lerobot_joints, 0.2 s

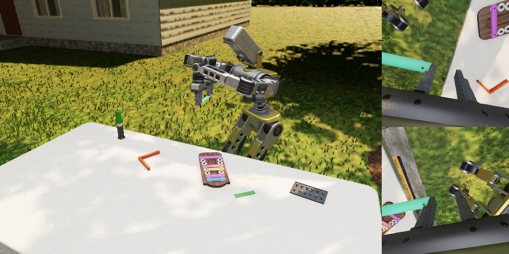R joints 107 24 -80 112 -69 100 145, 328 -44 258, -1 -1 -100, -80 -59 1, 38. L joints 103 19 -82 81 -80 104 11, 471 62 259, 1 2 -100, 80 60 2, 38. Torso joints 335. Base. Camera 1236 1409 835, -42 -80 -43, -88 47 -2
{"right_j1.pos": 106.9, "right_j2.pos": 24.0, "right_j3.pos": -80.2, "right_j4.pos": 112.2, "right_j5.pos": -68.6, "right_j6.pos": 99.8, "right_j7.pos": 144.9, "right_grip.pos": 35, "left_j1.pos": 103.1, "left_j2.pos": 19.3, "left_j3.pos": -82.3, "left_j4.pos": 81.2, "left_j5.pos": -80.3, "left_j6.pos": 104.0, "left_j7.pos": 10.5, "left_grip.pos": 35, "t1.pos": 335.3, "forward.pos": 0.0, "left.pos": 0.0, "turn_left.pos": 0.0}

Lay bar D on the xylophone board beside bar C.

{"right_j1.pos": 106.9, "right_j2.pos": 23.5, "right_j3.pos": -80.1, "right_j4.pos": 111.4, "right_j5.pos": -69.3, "right_j6.pos": 99.4, "right_j7.pos": 144.6, "right_grip.pos": 36, "left_j1.pos": 102.8, "left_j2.pos": 19.6, "left_j3.pos": -81.8, "left_j4.pos": 81.7, "left_j5.pos": -79.2, "left_j6.pos": 103.8, "left_j7.pos": 10.9, "left_grip.pos": 36, "t1.pos": 335.3, "forward.pos": 8.0, "left.pos": 0.3, "turn_left.pos": 1.4}
